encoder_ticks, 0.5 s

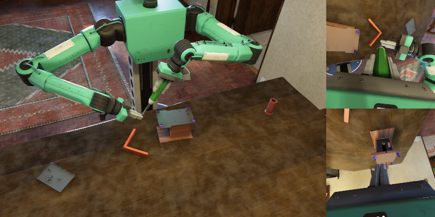R joints 61 72 -72 120 -63 49 -54, 484 -209 197, 7 78 -62, -100 9 0, 2. L joints 89 16 -73 103 96 -77 -97, 492 -115 342, -4 -49 -87, -8 -87 49, 29. Torso joints 620. Camera 1303 -425 1096, -65 27 -71, 36 93 2
2744,2866,1233,3409,1334,2606,1428,2,3062,2231,1216,3222,3143,1175,940,29,620

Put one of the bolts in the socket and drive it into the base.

2744,2865,1235,3410,1339,2604,1426,0,3056,2228,1212,3223,3137,1181,941,1,620
